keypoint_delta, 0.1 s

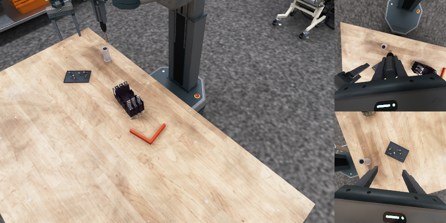R -543 872 1158, 10 98 -19, -95 3 -32, 90. L -347 772 1162, 0 100 0, 91 0 -42, 29. Base. Camera 1083, 0 81 59, 100 0 0

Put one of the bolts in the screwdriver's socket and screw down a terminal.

R509545437487506518484501526 L512488487476500511528501487 B500500500
